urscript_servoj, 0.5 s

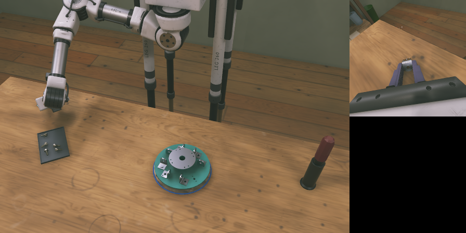R joints 89 105 -118 109 -110 102 150, 477 -436 16, -50 -58 -64, -76 65 0, 24. Torso joints 545. Base. Camera 1236 345 869, -68 -23 -70, -31 95 -1
servoj([1.5454, 1.8348, -2.0664, 1.9036, -1.9199, 1.7753, 2.6202])
rq_move(200)
set_torso([0.545])
set_base([0.000, 0.000, 0.0000])

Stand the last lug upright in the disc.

servoj([1.7645, 1.8759, -1.8820, 1.9770, -1.8052, 1.5757, 2.3934])
rq_move(206)
set_base([0.000, 0.000, 0.0001])
